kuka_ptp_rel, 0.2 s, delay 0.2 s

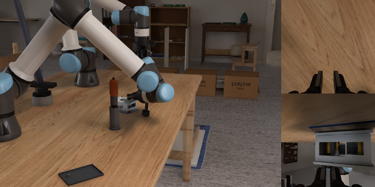R joints 12 40 92 71 36 24, 467 8 71, -67 68 -28, -71 -70 0, 6. L joints 4 -7 124 116 90 64, 446 260 171, 1 1 -100, 87 -50 1, 18. Camera 910 -1527 524, -25 93 -27, 97 26 0

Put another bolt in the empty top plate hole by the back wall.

R: PTP_REL {A1 0.14, A2 -0.07, A3 0.14, A4 0.18, A5 -0.13, A6 0.12}
R: GRIP(3.3)
